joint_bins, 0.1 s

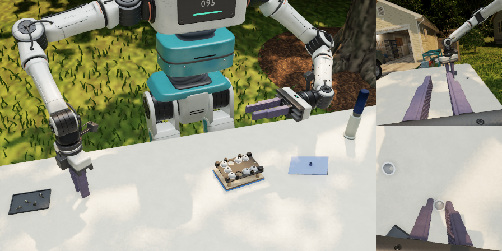R joints 63 81 -92 93 -96 62 -100, 371 -501 21, 0 0 -100, 91 40 0, 24. L joints 33 47 -53 93 -30 54 -100, 430 37 220, 0 -100 1, -100 0 0, 30. Torso joints 392. Base. Camera 1190 -456 831, -75 28 -60, 35 94 0

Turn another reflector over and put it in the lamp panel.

129 129 129 129 128 130 128 43 128 128 128 128 128 128 128 59 128 128 128 128
